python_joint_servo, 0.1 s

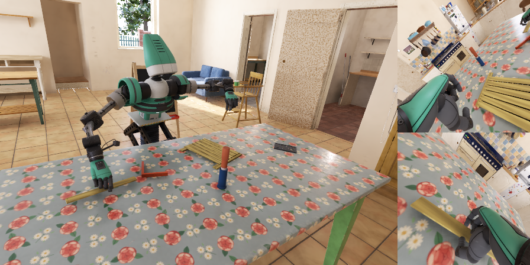R joints 37 62 -9 69 68 -59 -12, 575 -574 787, 0 0 -100, 100 -6 0, 15, tips 17 26 106, 17 67 108, 7 45 63, -10 43 56, -22 42 51. L joints 95 78 -67 113 94 -53 1, 551 242 1008, 22 -15 -96, -79 55 -26, 24, tips 16 -20 107, 16 -75 108, 6 -43 74, -10 -40 66, -21 -39 59. Torso joints 170. Base. Camera 1432 -857 1424, -67 64 -38, 67 74 6
right.servo_j([0.643, 1.086, -0.164, 1.208, 1.180, -1.032, -0.212])
right.gripper.move(0.015)
right.move_thumb(0.017, 0.026, 0.106)
right.move_index(0.017, 0.067, 0.108)
right.move_middle(0.007, 0.045, 0.063)
right.move_ring(-0.010, 0.043, 0.056)
right.move_little(-0.022, 0.042, 0.051)
left.servo_j([1.663, 1.360, -1.168, 1.980, 1.639, -0.924, 0.017])
left.gripper.move(0.024)
left.move_thumb(0.016, -0.020, 0.107)
left.move_index(0.016, -0.075, 0.108)
left.move_middle(0.006, -0.043, 0.074)
left.move_ring(-0.010, -0.040, 0.066)
left.move_little(-0.021, -0.039, 0.059)
torso.move(0.170)
base.move(0.000, 0.000, 0.000)

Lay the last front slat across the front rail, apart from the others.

right.servo_j([0.587, 1.101, -0.133, 1.317, 1.242, -1.055, -0.245])
right.gripper.move(0.000)
right.move_thumb(0.017, 0.030, 0.104)
right.move_index(0.018, 0.061, 0.105)
right.move_little(-0.021, 0.041, 0.051)
left.move_index(0.016, -0.075, 0.107)
left.move_middle(0.006, -0.044, 0.073)
